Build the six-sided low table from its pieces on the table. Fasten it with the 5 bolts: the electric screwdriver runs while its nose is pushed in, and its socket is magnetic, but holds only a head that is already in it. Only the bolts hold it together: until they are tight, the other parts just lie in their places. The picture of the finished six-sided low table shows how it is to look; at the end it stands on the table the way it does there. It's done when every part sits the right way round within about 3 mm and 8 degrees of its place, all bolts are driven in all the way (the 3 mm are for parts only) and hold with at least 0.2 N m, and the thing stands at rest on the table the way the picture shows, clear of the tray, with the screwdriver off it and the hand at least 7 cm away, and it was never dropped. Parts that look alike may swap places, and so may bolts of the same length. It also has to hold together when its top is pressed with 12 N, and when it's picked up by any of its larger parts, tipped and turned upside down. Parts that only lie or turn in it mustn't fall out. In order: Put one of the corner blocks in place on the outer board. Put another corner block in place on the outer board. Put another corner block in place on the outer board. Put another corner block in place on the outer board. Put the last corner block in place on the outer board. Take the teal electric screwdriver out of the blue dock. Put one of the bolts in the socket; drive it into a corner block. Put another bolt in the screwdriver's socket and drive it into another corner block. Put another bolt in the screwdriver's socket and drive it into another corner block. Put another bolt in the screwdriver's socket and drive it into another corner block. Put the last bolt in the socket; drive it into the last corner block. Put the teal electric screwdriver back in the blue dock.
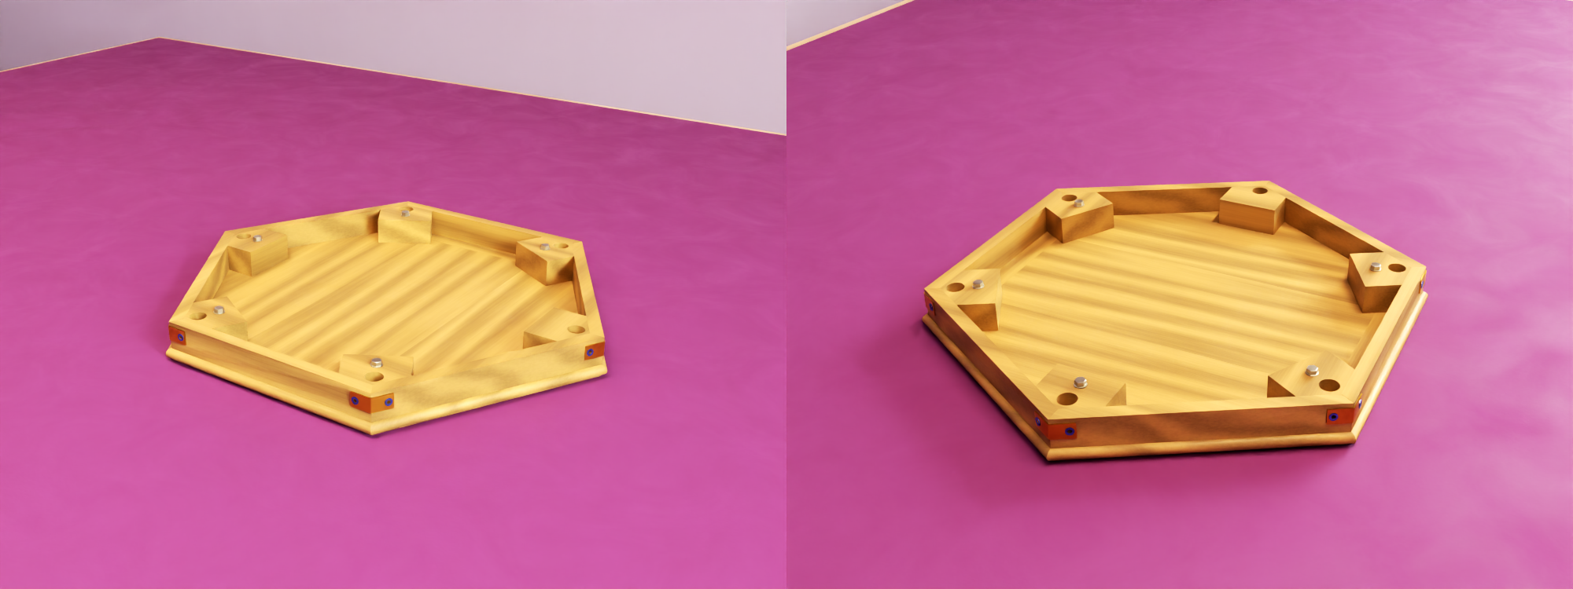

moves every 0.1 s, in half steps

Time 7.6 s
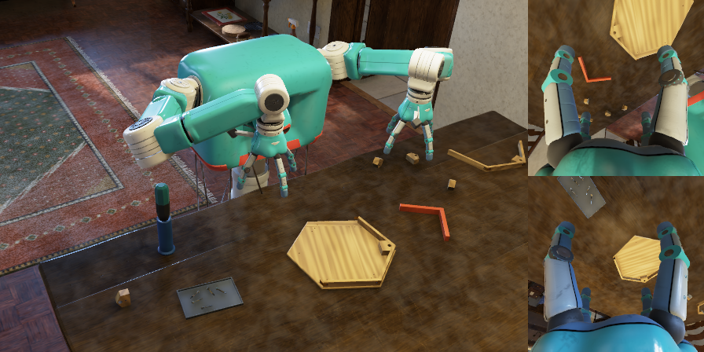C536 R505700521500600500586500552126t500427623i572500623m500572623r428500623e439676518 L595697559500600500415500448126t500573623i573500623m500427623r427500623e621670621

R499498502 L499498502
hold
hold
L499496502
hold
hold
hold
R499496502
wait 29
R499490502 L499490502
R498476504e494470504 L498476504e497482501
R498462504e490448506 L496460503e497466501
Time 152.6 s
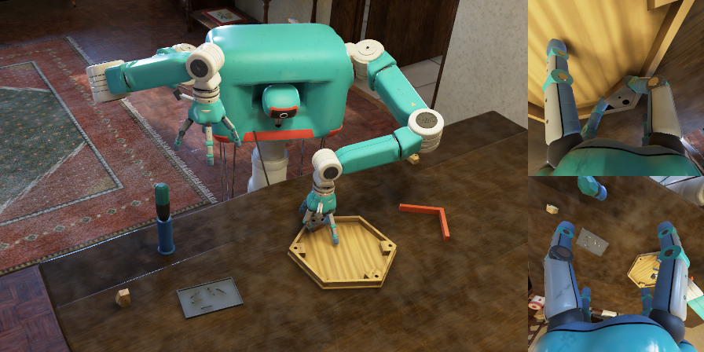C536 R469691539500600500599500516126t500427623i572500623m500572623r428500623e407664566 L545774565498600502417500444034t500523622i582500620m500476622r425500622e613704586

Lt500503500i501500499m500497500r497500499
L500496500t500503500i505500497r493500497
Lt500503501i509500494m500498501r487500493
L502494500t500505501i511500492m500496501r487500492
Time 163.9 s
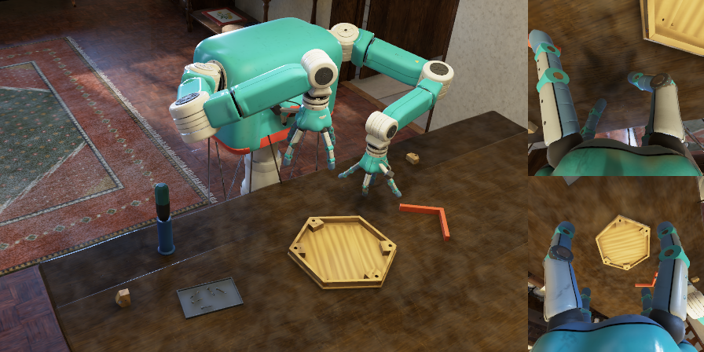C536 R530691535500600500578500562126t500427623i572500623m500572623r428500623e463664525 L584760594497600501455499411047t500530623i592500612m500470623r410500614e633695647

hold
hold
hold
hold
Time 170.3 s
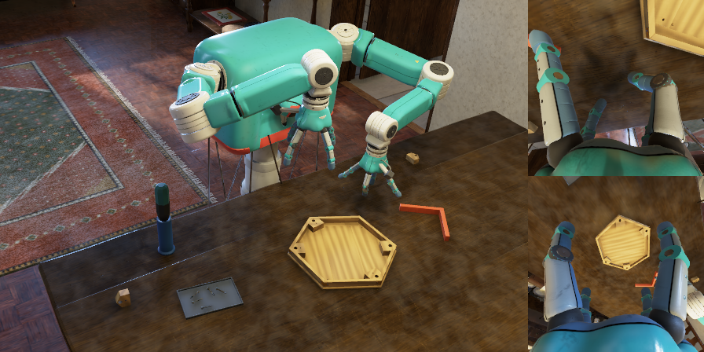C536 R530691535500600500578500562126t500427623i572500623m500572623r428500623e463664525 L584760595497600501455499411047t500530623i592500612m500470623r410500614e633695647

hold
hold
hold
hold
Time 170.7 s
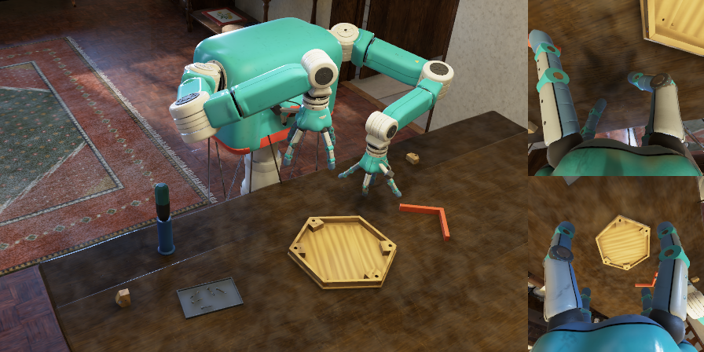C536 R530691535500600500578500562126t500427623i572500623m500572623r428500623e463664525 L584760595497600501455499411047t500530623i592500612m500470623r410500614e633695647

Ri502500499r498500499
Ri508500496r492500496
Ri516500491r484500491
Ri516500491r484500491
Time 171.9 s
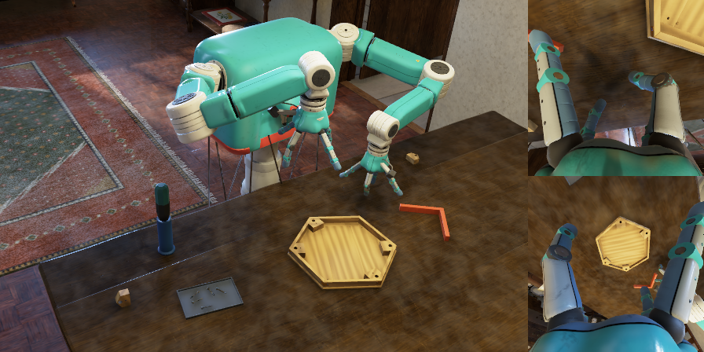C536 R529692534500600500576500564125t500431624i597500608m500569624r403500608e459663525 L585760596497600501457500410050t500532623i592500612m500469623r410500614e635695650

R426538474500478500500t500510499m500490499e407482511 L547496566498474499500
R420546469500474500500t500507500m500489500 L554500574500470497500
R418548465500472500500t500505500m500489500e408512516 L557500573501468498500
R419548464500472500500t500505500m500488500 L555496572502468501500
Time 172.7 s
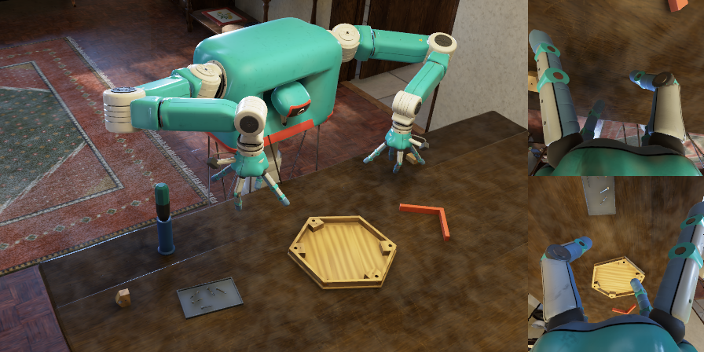C536 R492714519500600500543500590076t500452623i597500608m500540623r403500608e421665534 L611759628499600500504500400054t500534623i592500612m500466623r410500614e645688690

R416550464500474500500t500508500m500488500 L559498577501468498500
R418548465498472499500t500509500m500487500 L560498576501468498500
R418548465498472499500t500512500m500487500 L560498573500468500500
R416548464499472502500t500512500m500492500 L558498569500470500500
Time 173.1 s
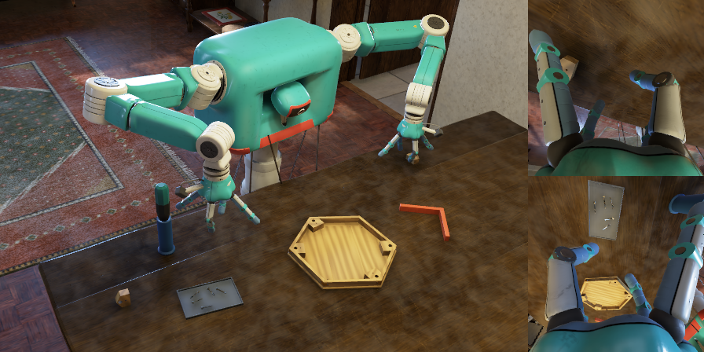C536 R476725512501600500526500596055t500461623i597500608m500528624r403500608e409664543 L622760643499600500526500403054t500534623i592500612m500466623r410500614e642680710

R416550464499472502500t500512500m500494500 L551496564501472498500
R416550464500472500500t500513500m500496500 L543496555501476498500
R416550467500472500500t500505498m500491497r501500500 L532496543500482500500
R416550467500472500500t500515493i497500502m500477488r503500502 L524498531500486500500
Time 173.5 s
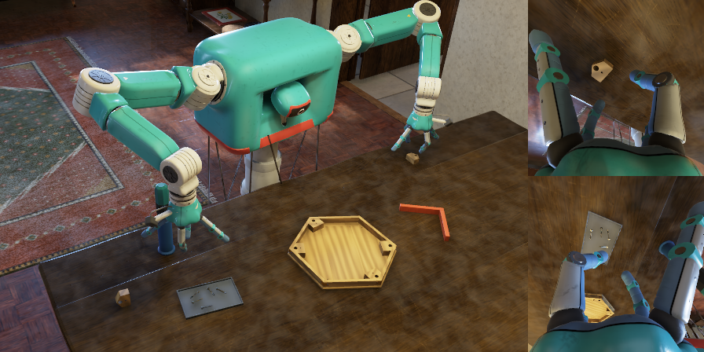C536 R455738503500600500503500600030t500477623i597500608m500520623r404500609e403663549 L633760657500600500546500411054t500534623i592500612m500466623r410500614e637673722

R418548465498472499500t500521487i495500505m500468478r505500504 L512498517
R418546465498472499500t500517491i493500506m500477484r506500505
R418546465499472502500t500490506i497500503m500517509r501500501
R419544467499474502500t500490508i504500496r493500494
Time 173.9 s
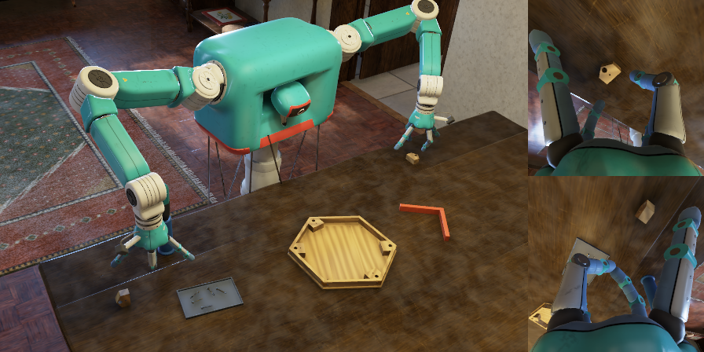C536 R439748496501600500484500599000t500490616i591500613m500499612r411500615e402664550 L635760659500600500549500413054t500534623i592500612m500466623r410500614e636672723

R427542470500476500500i504500497 L500496500
R436536475500478500500r494500495
R448530482498482499500 L500496500500498500500
R462520487497486500500i503500497r497500497
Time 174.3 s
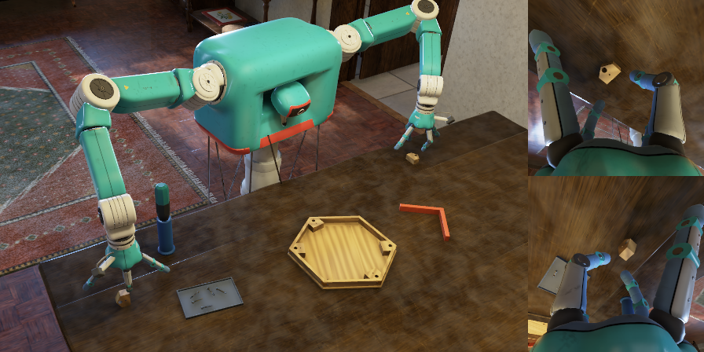C536 R422758489501600500466500594026t500480624i594500611m500519623r405500610e402668548 L635760659500600500549500413054t500534623i592500612m500466623r410500614e636672723

R479508494
Ri502500498
Rr498500498
Rr498500498
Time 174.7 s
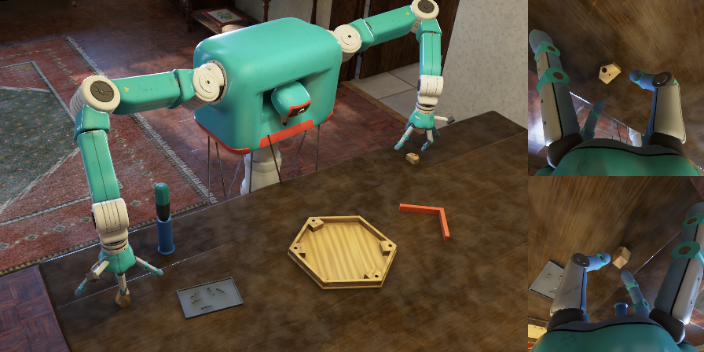C536 R420760488500600499463501593026t500480623i596500609m500520623r406500611e402669548 L635760659500600500549500413054t500534623i592500612m500466623r410500614e636672723

hold
hold
hold
Rr498500498
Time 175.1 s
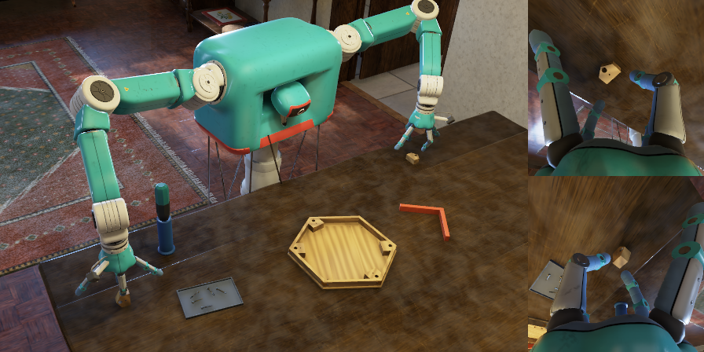C536 R420759488500600499463501593026t500480623i596500609m500520623r406500611e402668548 L635760659500600500549500413054t500534623i592500612m500466623r410500614e636672723

hold
hold
Rr498500498
hold
hold
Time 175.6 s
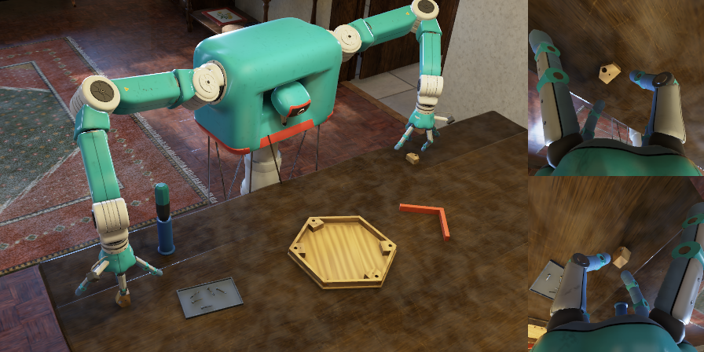C536 R420759488500600499463501593026t500480623i596500609m500520623r407500612e402668548 L635760659500600500549500413054t500534623i592500612m500466623r410500614e636672723

Rr498500498
hold
Rr498500498
Rr498500498
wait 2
Rr496500497
hold
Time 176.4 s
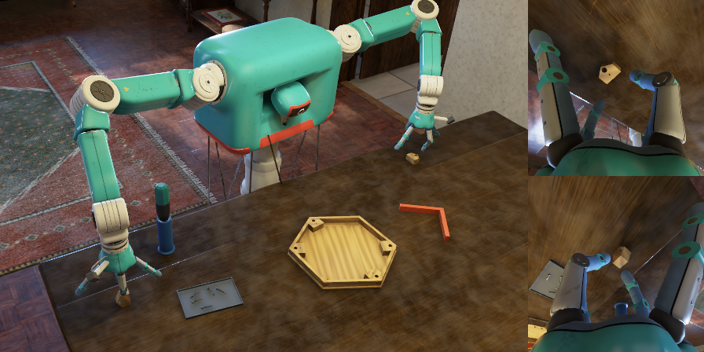C536 R420759488500600499463501593026t500480623i596500609m500520623r410500614e402668548 L635760659500600500549500413054t500534623i592500612m500466623r410500614e636672723

hold
Rr497500497
Rr497500497
Rr497500497
Rr498500498
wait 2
Rr498500498
Rr496500496
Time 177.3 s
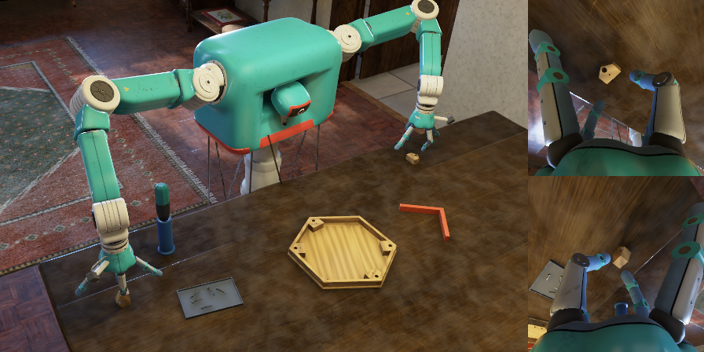C536 R420759488500600499463501593026t500480623i596500609m500520623r408500612e402668548 L635760659500600500549500413054t500534623i592500612m500466623r410500614e636672723

hold
hold
hold
hold
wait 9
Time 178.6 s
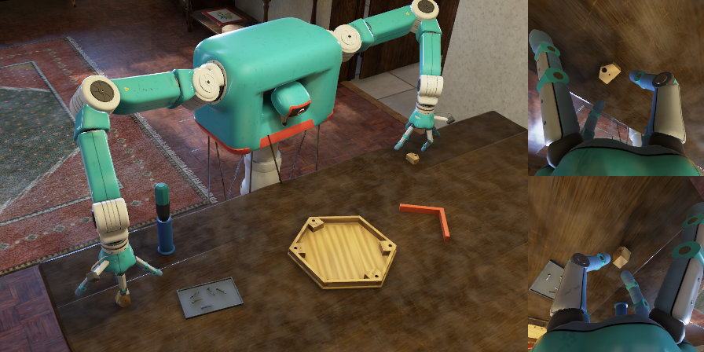C536 R420759488500600499463501593026t500480623i596500609m500520623r408500612e402668548 L635760659500600500549500413054t500534623i592500612m500466623r410500614e636672723

hold
hold
hold
hold
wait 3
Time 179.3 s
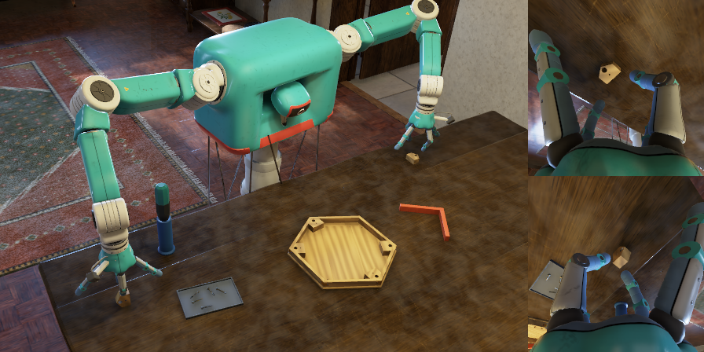C536 R420759488500600499463501593026t500480623i596500609m500520623r408500612e402668548 L635760659500600500549500413054t500534623i592500612m500466623r410500614e636672723

hold
hold
hold
hold
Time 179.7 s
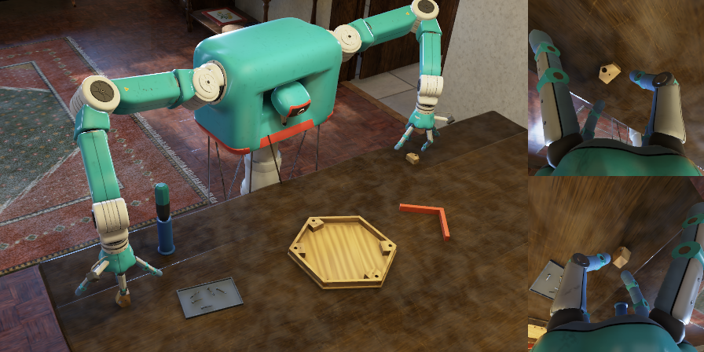C536 R420759488500600499463501593026t500480623i596500609m500520623r408500612e402668548 L635760659500600500549500413054t500534623i592500612m500466623r410500614e636672723

hold
hold
hold
hold
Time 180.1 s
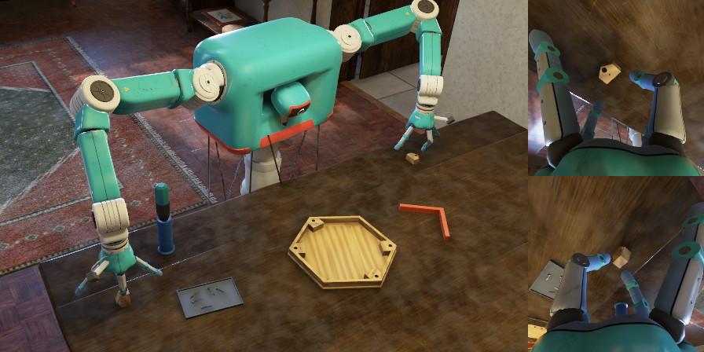C536 R420759488500600499463501593026t500480623i596500609m500520623r408500612e402668548 L635760659500600500549500413054t500534623i592500612m500466623r410500614e636672723

hold
hold
hold
hold
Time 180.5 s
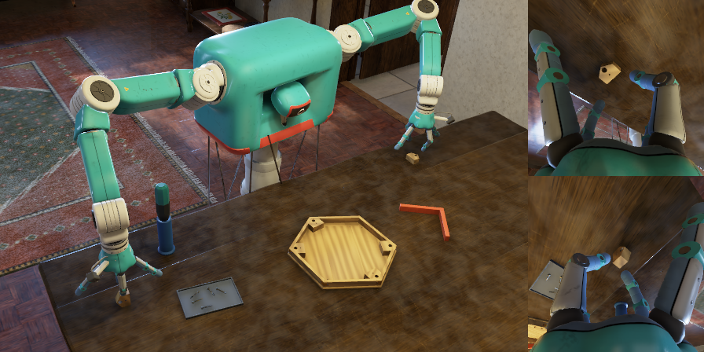C536 R420759488500600499463501593026t500480623i596500609m500520623r408500612e402668548 L635760659500600500549500413054t500534623i592500612m500466623r410500614e636672723

hold
hold
hold
hold
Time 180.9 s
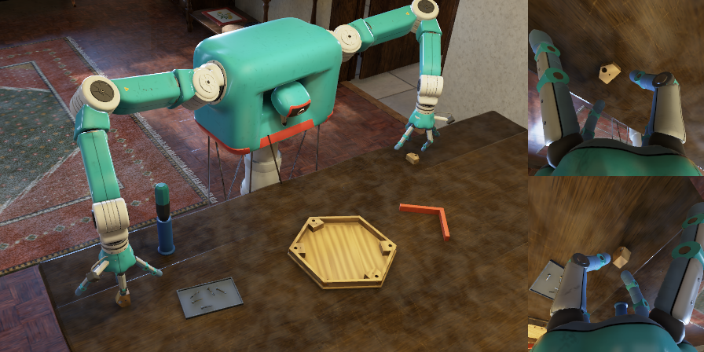C536 R420759488500600499463501593026t500480623i596500609m500520623r408500612e402668548 L635760659500600500549500413054t500534623i592500612m500466623r410500614e636672723

hold
hold
hold
hold
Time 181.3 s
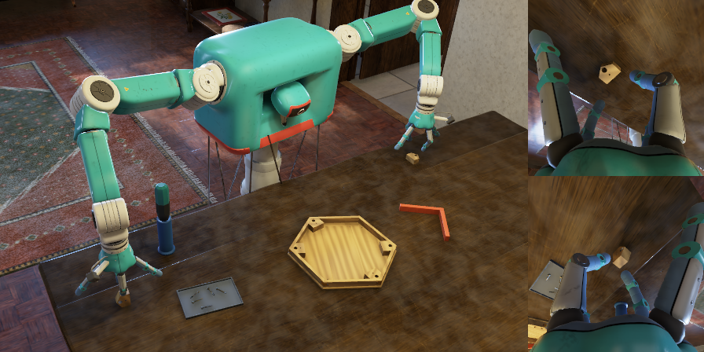C536 R420759488500600499463501593026t500480623i596500609m500520623r408500612e402668548 L635760659500600500549500413054t500534623i592500612m500466623r410500614e636672723

hold
hold
hold
hold
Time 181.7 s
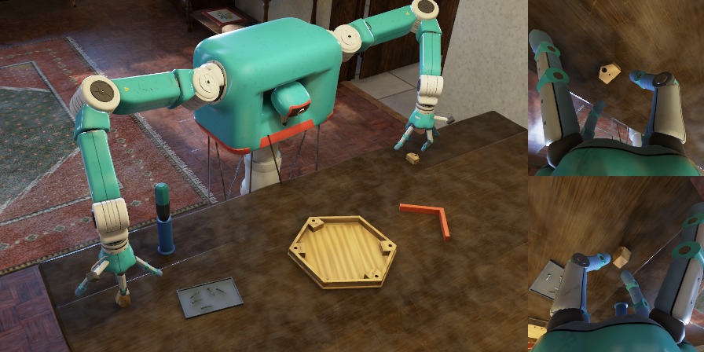C536 R420759488500600499463501593026t500480623i596500609m500520623r408500612e402668548 L635760659500600500549500413054t500534623i592500612m500466623r410500614e636672723

hold
hold
hold
L499504502
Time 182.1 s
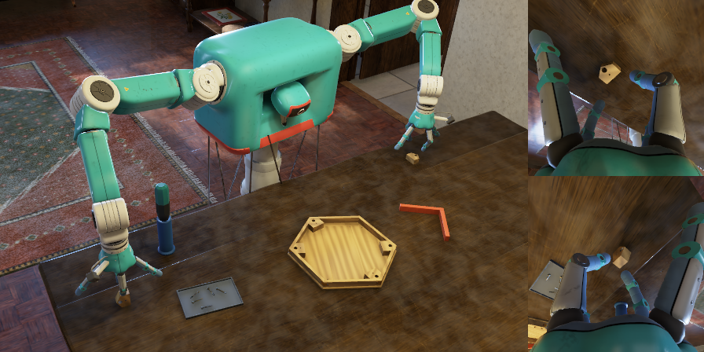C536 R420759488500600499463501593026t500480623i596500609m500520623r408500612e402668548 L635760659500600500549500413054t500534623i592500612m500466623r410500614e636672723

L497526508
L496548515e506516492
L494554513
L494548508
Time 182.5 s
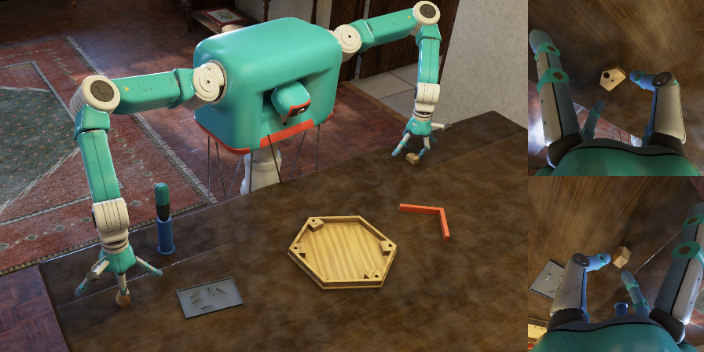C536 R420759488500600499463501593026t500480623i596500609m500520623r408500612e402668548 L634769661500600500549500413054t500534623i592500612m500466623r410500614e637676722

L496538505
L500526500
L500512500
hold
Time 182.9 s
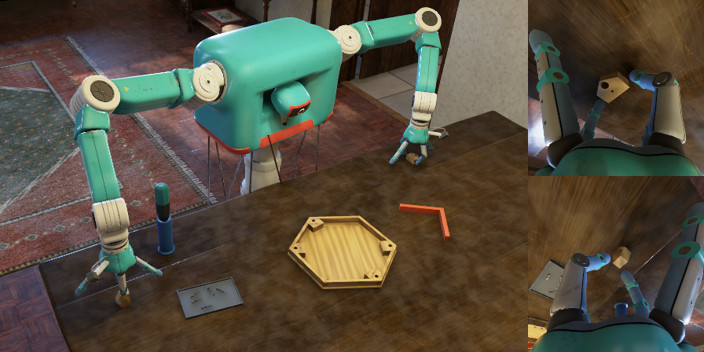C536 R420759488500600499463501593026t500480623i596500609m500520623r408500612e402668548 L634776661500600500549500413054t500534623i592500612m500466623r410500614e638680720

L499496502
Lt500495500m500505500r493500494
hold
Lt500494500m500505500r494500495
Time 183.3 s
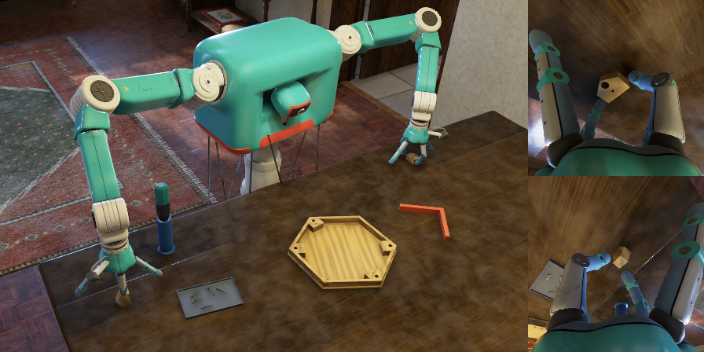C536 R420759488500600499463501593026t500480623i596500609m500520623r408500612e402668548 L634776661500600500549500413048t500530623i592500612m500469623r407500612e638680720

Lt500494500m500505500
Lt500494500m500505500
Lt500495500m500505500
Lt500494500m500505500
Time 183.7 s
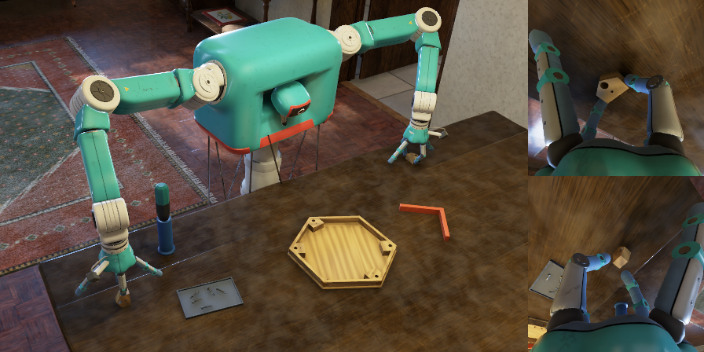C536 R420759488500600499463501593026t500480623i596500609m500520623r408500612e402668548 L634776661500600500549500413038t500525624i592500612m500473623r404500609e638680720

Lt500495498i504500497m500507498
Lt500489495i501500499m500516493r502500502
Lt500483491i498500501m500525487r505500504
Li495500504m500525487r507500506
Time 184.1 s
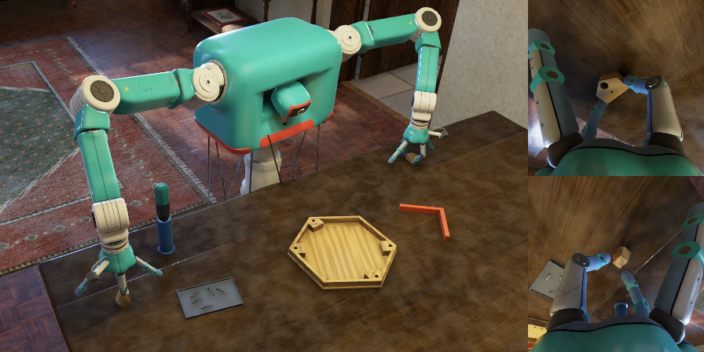C536 R420759488500600499463501593026t500480623i596500609m500520623r408500612e402668548 L634776661500600500549500413035t500523623i593500611m500475623r404500609e638680720

Lt500482491i495500504m500525487
Lt500483492i495500504m500525488r505500504
Li494500504r505500504
Li494500504
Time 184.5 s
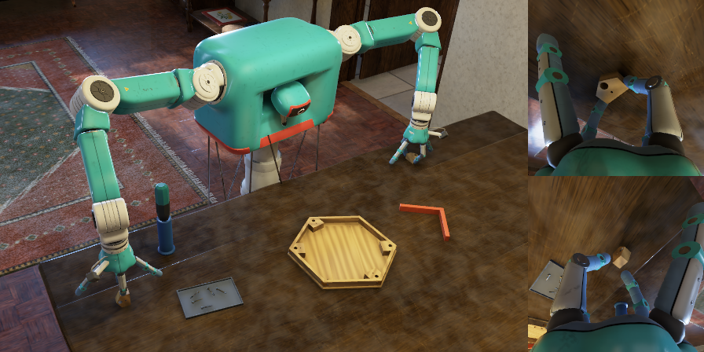C536 R420759488500600499463501593026t500480623i596500609m500520623r408500612e402668548 L634776661500600500549500413034t500523623i588500615m500475623r411500615e638680720

Lr503500502
Li495500503
Li497500502
Lr502500501
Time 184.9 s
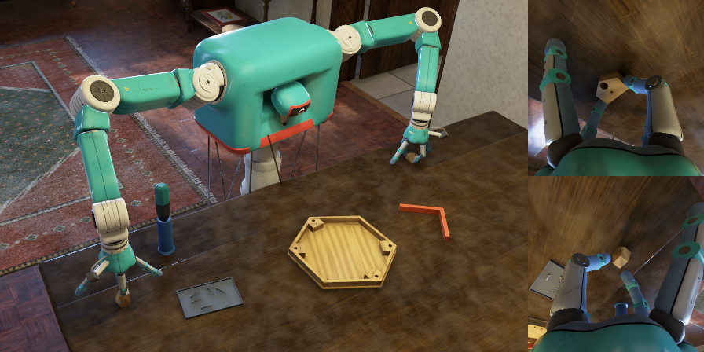C536 R420759488500600499463501593026t500480623i596500609m500520623r408500612e402668548 L634776661500600500549500413034t500523623i582500619m500475623r415500617e638680720

Li499500501
Lr502500501
Li501500499r503500502
R499498502 L500494500i503500498r503500502
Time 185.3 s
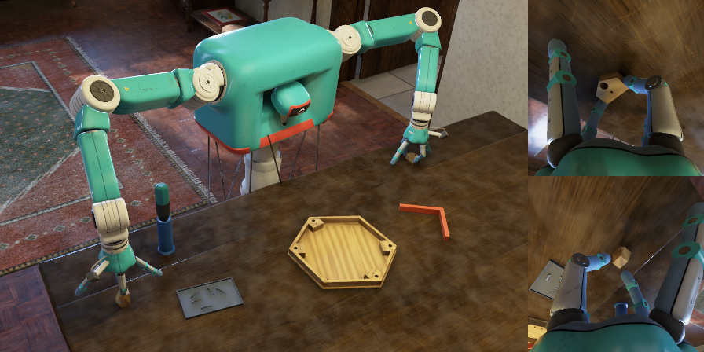C536 R420759488500600499463501593026t500480623i596500609m500520623r408500612e402668548 L634776661500600500549500413034t500523623i581500620m500475623r418500619e638680720

R497514513502498501500 L500470500
R494532526503494500500 L500440497r501500500
R494538523 L486426479500498500500r499500499
R496536515500496500500 L470432458500492500500r499500499
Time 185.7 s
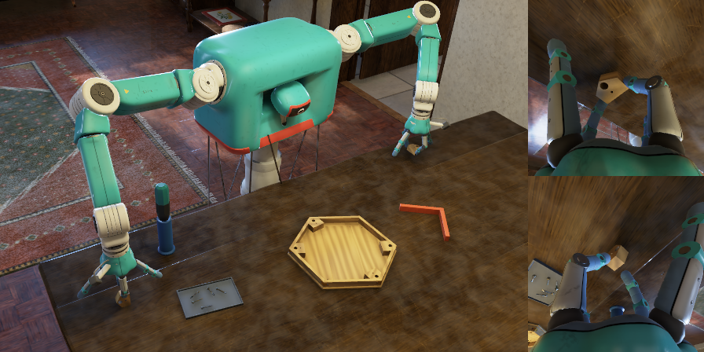C536 R419765492500600501461500592026t500480623i596500609m500520623r408500612e402670548 L633765659500600500550500413034t500523623i582500620m500475623r420500620e637675722

R499532507 L456458437500488500500r502500501
R502524501 L447482422502486501500
R500512503 L442494416502484501500e534544409
R497500508498500499500 L443496414500484500500r502500501
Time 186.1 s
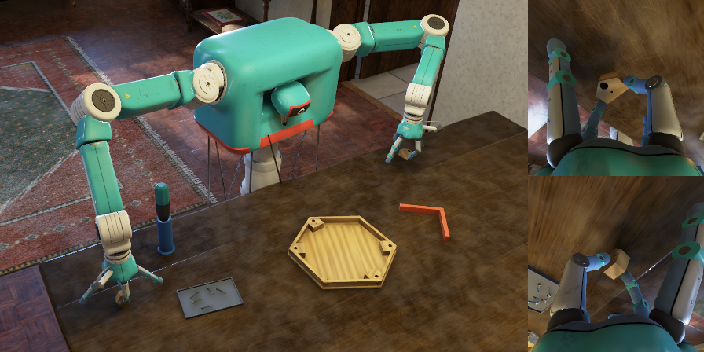C536 R419771493500600500460500592026t500480623i596500609m500520623r408500612e402672547 L620760641500600501560501420034t500523623i582500619m500475623r421500621e643681708

R493496512487500494500 L443494414500484500500
R490496515473500489500 L442492418500484500500
R492496517467500487500 L442494416498484499500r501500500
R494496518468500485500 L443496411498484499500
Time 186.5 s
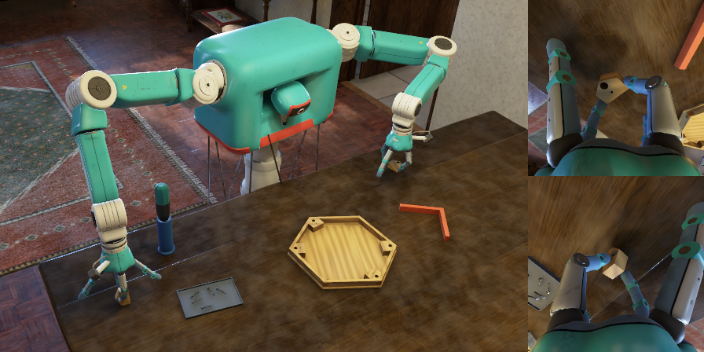C536 R418771496507598484460517590026t500480623i596500609m500520623r408500612e399666552 L609760624500600501568501427034t500523623i582500619m500475623r422500621e645691685

R492498517468500485500 L446496411500484500500r501500500e485526391
R490502515466500485500 L446496414500484500500r502500501
R490502515470502486500 L452496426500486500500
R496500515477500487500 L460496440500490500500
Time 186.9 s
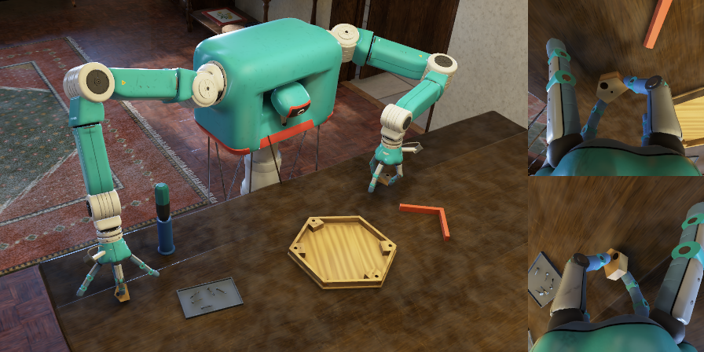C536 R416772499518590460464544582026t500480623i596500609m500520623r408500612e398662556 L597759604500600501577501436034t500523623i582500619m500475623r424500622e641696663

R500502513480500489500e504496495 L464496446497490500500
R498500509487500494500 L457494435497488500500
R496502505t500498500m500502500 L449490423500486500500
R500502497502500501500t500495500m500506500 L443492417500484500500
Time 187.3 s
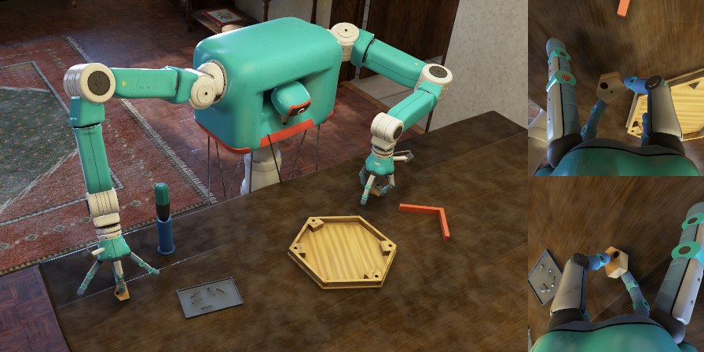C536 R416772500521586453466551579028t500479623i596500609m500520623r408500612e398661556 L587759589500600501583501444034t500523623i582500619m500475623r425500622e633698647

R502500494509500505500t500499500m500502500 L443494417498484499500
R504502495523500510500t500494500m500506500 L445498421500486500500
R502504494534500515500t500498500m500502500 L449498423500486500500
R502504494538500517500t500492500m500507500 L459510436498488499500
